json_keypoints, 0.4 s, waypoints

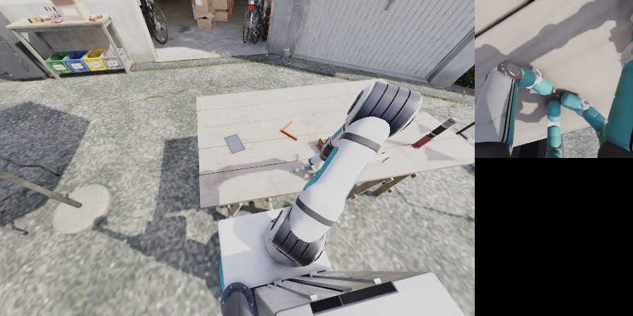R 392 -356 765, -1 0 -100, -99 -16 1, 19, tips 0 -17 133, 112 -36 129, 10 14 133, -10 14 133, -113 -37 129. Base. Head -11 55. Camera 13 171 1573, 57 -11 -82, -18 -98 0
{"arm": {"points": [393.1, -356.9, 885.0, 411.7, -353.4, 764.9, 373.2, -359.6, 765.1], "thumb": [0.0, -17.4, 132.8], "index": [112.4, -36.4, 129.3], "middle": [10.4, 14.1, 132.7], "ring": [-10.3, 14.3, 132.6], "little": [-113.3, -36.9, 128.7]}, "base": [0.0, 0.0, 0.000], "head": [-0.185, 0.954]}

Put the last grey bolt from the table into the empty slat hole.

{"arm": {"points": [395.3, -356.2, 876.1, 413.7, -352.8, 756.0, 375.5, -358.9, 756.2], "thumb": [0.0, -17.2, 132.7], "index": [112.8, -36.6, 129.5], "middle": [10.6, 14.6, 132.7], "ring": [-9.9, 14.3, 132.6], "little": [-113.3, -36.7, 128.7]}}
